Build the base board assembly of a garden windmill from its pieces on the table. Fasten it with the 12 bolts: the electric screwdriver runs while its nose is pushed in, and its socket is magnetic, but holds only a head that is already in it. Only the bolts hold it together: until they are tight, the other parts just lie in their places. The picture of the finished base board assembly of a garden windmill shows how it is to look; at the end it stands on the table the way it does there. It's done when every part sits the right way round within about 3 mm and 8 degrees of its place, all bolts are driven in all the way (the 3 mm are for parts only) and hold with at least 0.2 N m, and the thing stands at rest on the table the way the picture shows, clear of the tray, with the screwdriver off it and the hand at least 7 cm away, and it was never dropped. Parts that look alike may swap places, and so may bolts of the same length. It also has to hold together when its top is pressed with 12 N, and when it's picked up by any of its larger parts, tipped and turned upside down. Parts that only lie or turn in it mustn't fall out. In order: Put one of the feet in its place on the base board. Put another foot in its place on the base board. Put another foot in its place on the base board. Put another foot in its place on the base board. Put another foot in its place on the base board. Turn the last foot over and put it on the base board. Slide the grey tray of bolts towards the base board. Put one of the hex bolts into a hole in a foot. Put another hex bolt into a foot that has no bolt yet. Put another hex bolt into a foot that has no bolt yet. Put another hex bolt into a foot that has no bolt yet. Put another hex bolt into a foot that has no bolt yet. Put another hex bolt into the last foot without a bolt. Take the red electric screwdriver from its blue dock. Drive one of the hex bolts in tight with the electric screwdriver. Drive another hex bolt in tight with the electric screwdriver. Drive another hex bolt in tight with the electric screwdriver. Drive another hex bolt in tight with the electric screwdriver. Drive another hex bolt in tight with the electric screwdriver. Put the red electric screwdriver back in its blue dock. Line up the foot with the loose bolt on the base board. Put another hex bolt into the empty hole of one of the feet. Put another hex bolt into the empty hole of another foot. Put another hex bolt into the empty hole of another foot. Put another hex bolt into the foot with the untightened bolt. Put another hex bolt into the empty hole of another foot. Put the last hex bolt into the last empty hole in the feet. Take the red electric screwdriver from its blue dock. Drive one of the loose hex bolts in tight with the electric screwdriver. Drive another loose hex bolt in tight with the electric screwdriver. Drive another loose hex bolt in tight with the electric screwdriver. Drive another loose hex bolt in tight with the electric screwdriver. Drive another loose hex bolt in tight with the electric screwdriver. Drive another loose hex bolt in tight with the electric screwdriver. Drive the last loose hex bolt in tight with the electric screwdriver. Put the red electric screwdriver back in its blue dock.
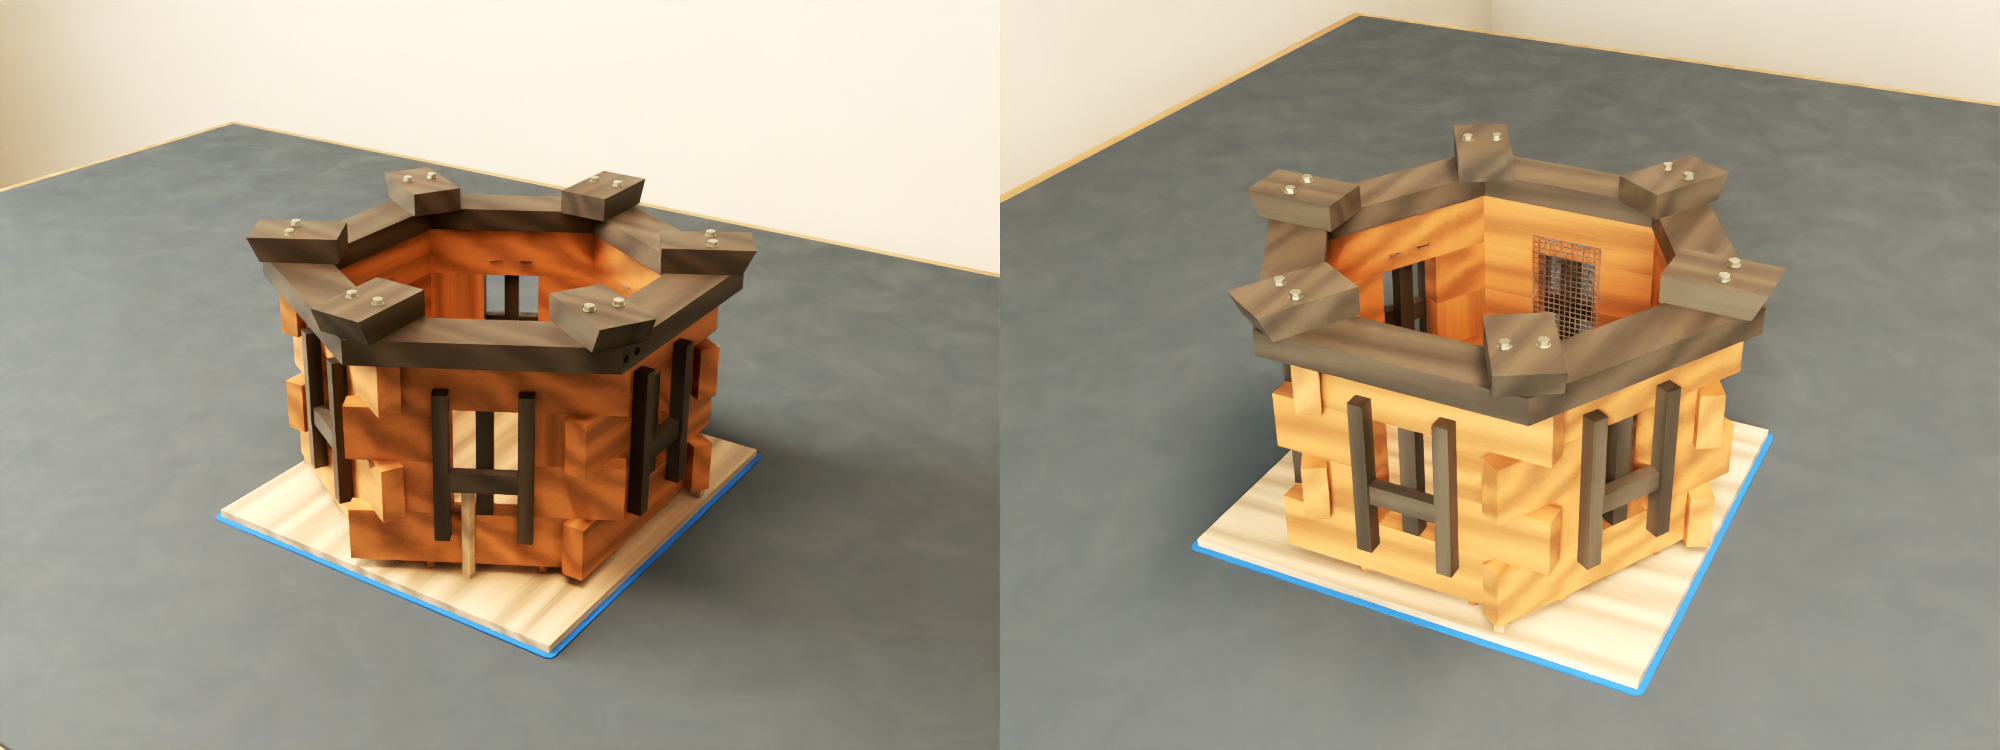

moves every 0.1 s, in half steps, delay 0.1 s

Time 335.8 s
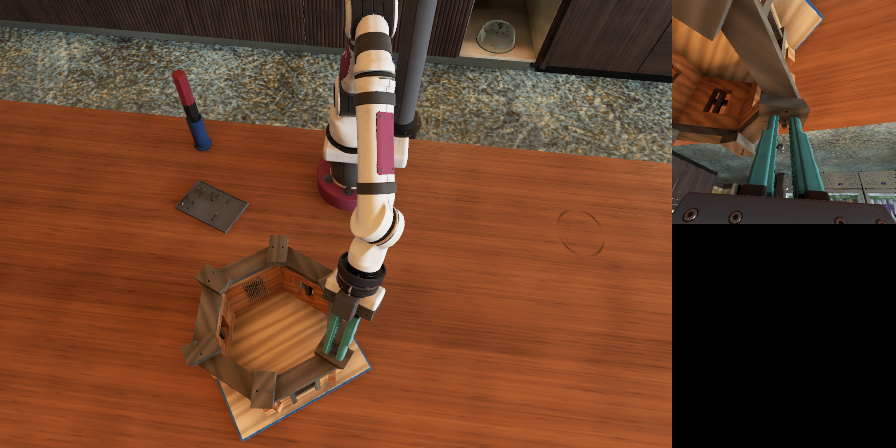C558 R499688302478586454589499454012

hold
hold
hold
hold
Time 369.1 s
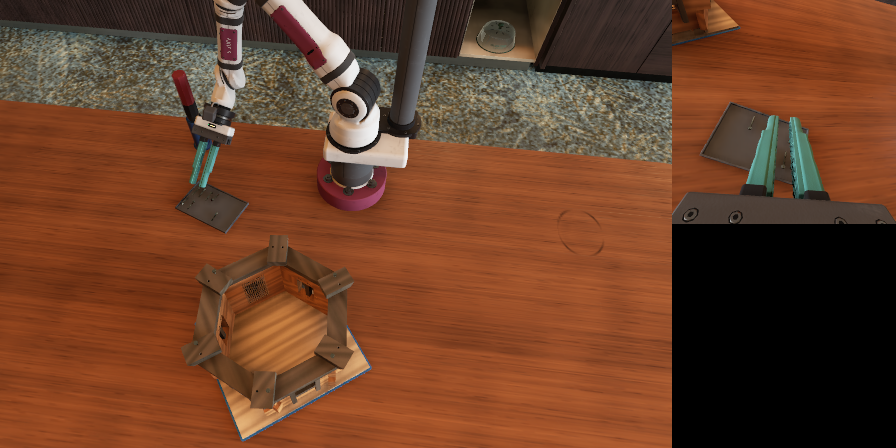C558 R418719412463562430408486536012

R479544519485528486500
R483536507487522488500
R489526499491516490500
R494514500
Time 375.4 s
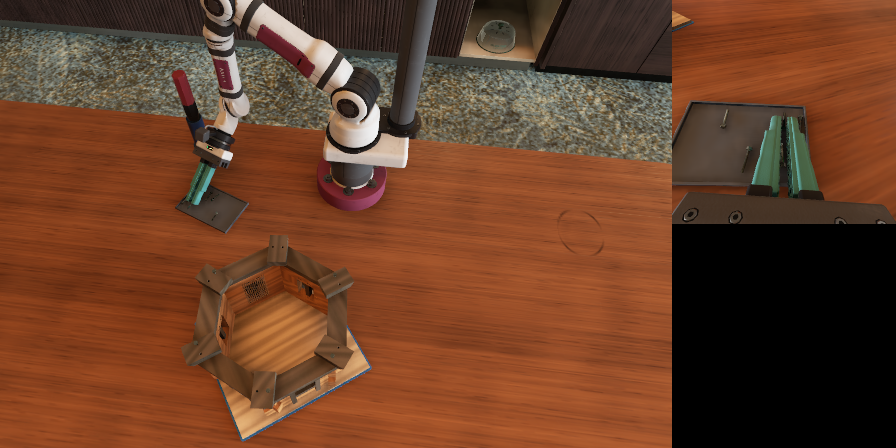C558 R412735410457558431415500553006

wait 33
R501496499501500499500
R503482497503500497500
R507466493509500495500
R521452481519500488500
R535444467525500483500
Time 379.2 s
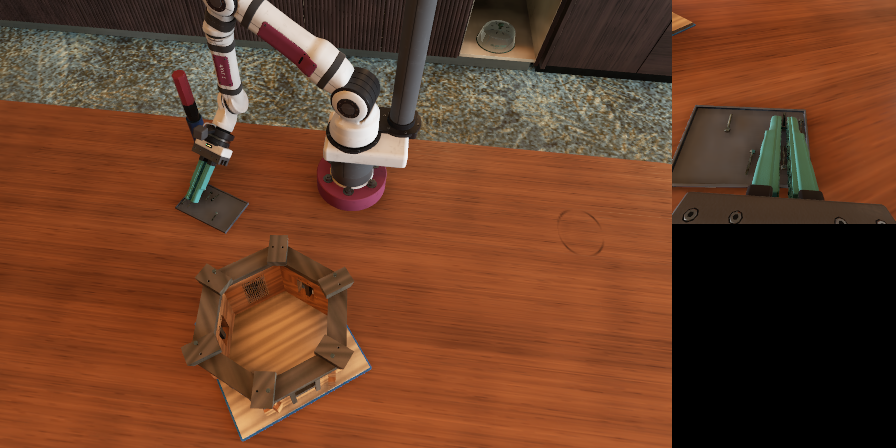C558 R413731410458561433415500553006

R548442455530500479500
R556442448531500478500
R558444445530500476500
R557448447528500478500
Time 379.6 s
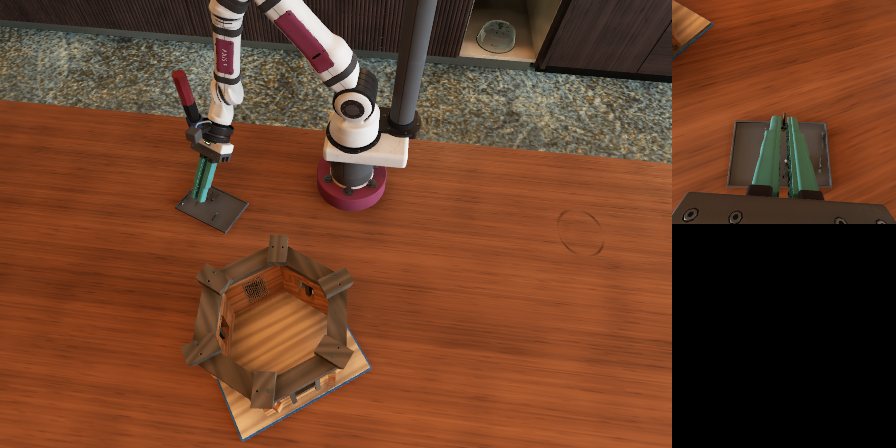C558 R423719402467579449416500554006

R553452451528500480500
R548454455527500482500
R547454453525500480500
R548454455527500479500
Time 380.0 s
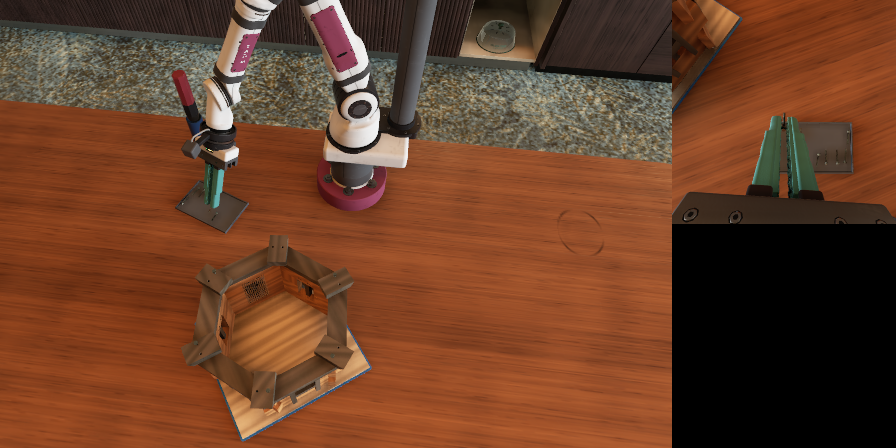C558 R434708392479592467416500555006

R551452455530502479500
R554448455531502478500
R555448454533502476500
R557450452533502476500
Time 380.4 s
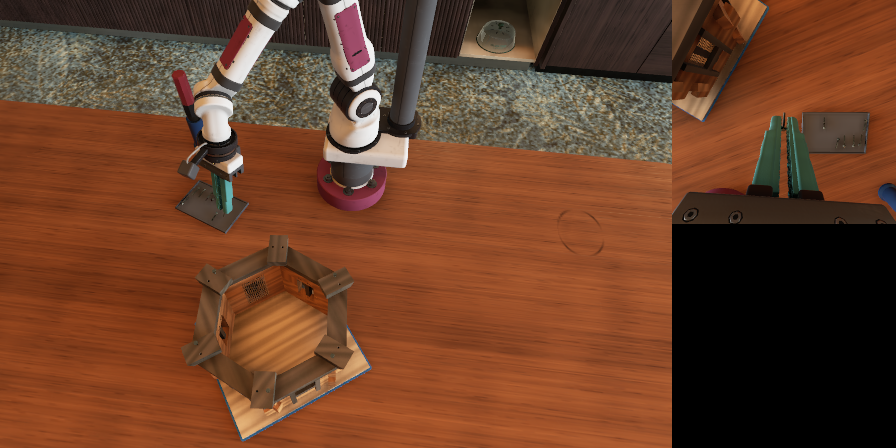C558 R446696381494599490417500556006

R560452450533502476500
R563452447533502476500
R564458443531502475500
R566464442531502475500
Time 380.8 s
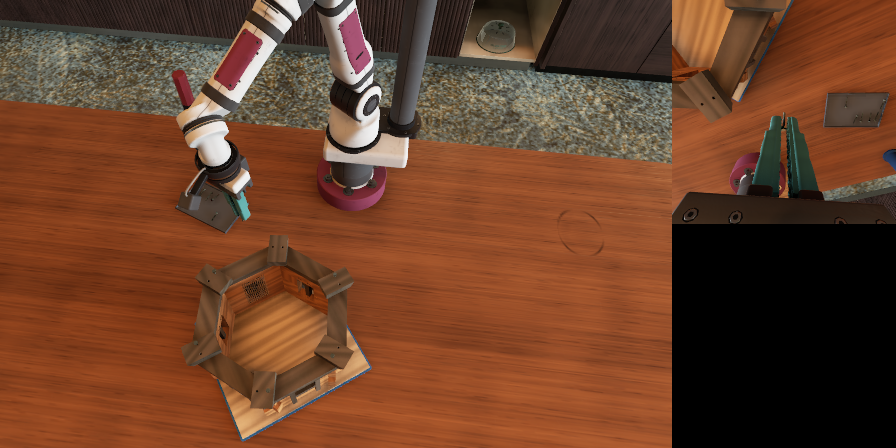C558 R457686372507599511418499557006

R564476443530502476500
R563488447530502479500
R549502459525502480500
R533512474521502484500
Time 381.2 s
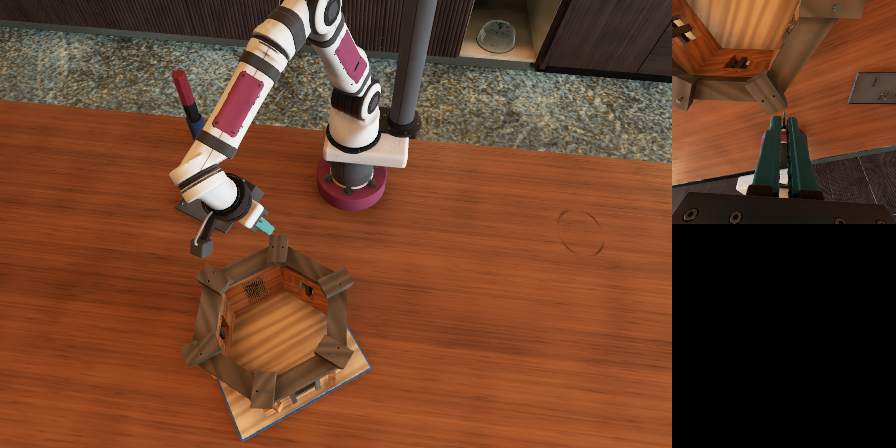C558 R470679360522592532418499557006

R516518485512502489500
R507518493506500495500
R501516499503500497500
R500510500
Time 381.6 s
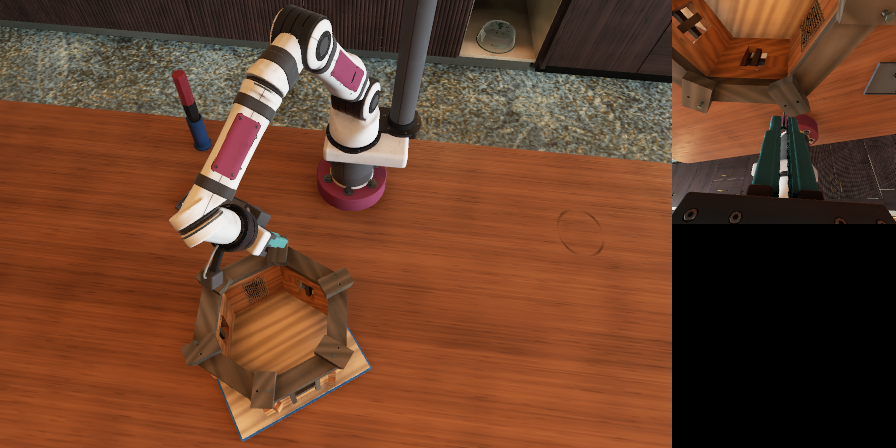C558 R475682356529586541418500558006

R500506500
hold
hold
hold
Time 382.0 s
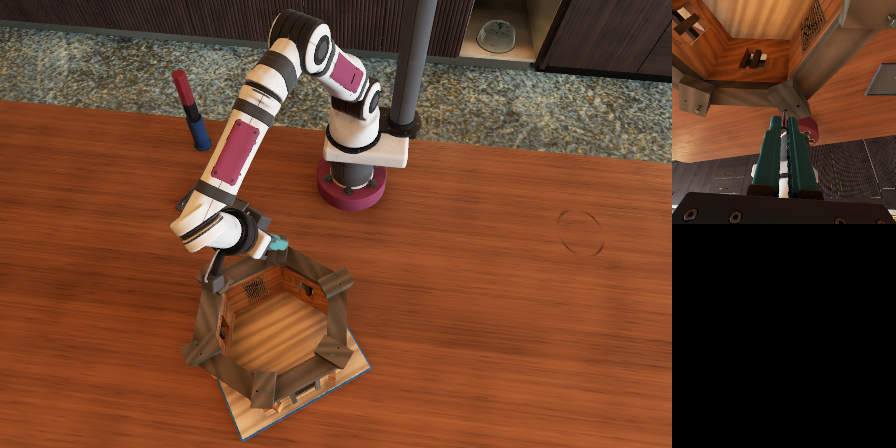C558 R475683356529586542418500558006

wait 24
R499502501
hold
R499502501
R500504500
R500504500
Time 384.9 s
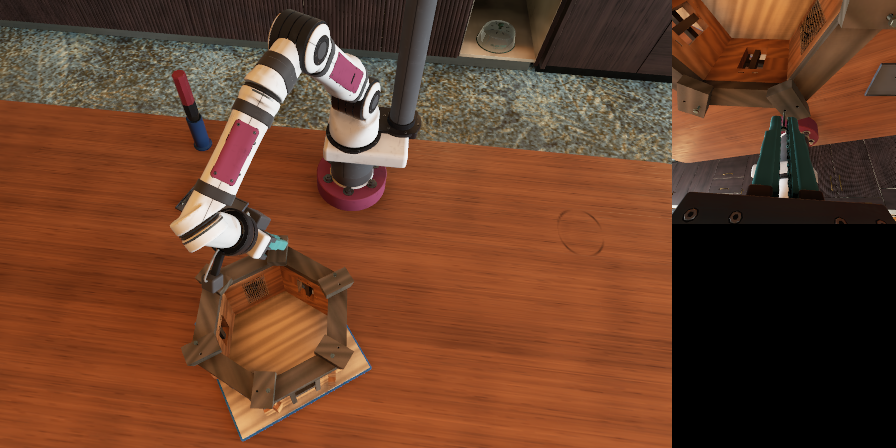C558 R475684357530586542419500558006

hold
R500502500
R500504500
hold
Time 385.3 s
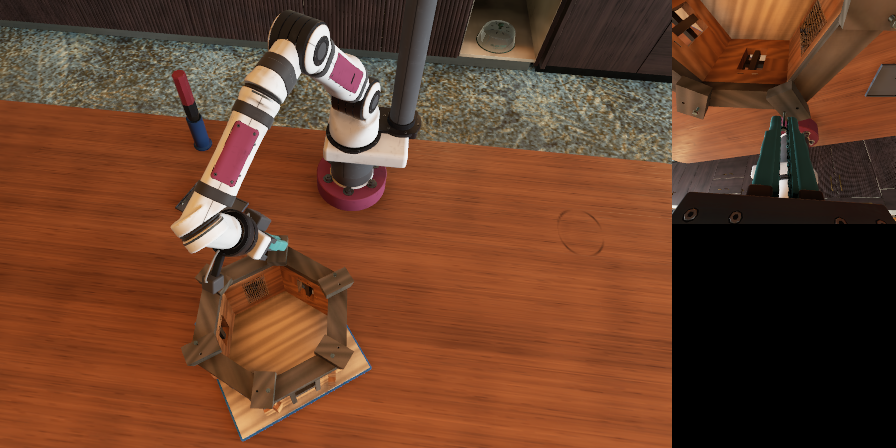C558 R475685357530586542418500558006

R500502500
R500502500
R500502500
hold
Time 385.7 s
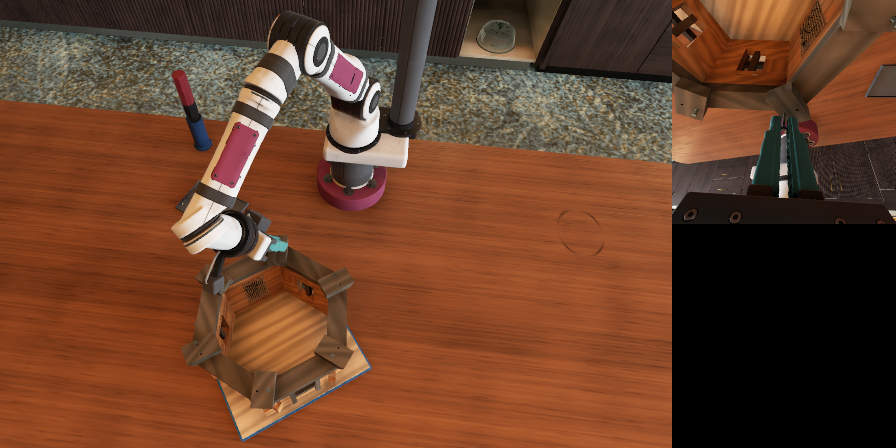C558 R475685357529586542418500558006

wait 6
R500502500
R500506500
R500510500
R500510500
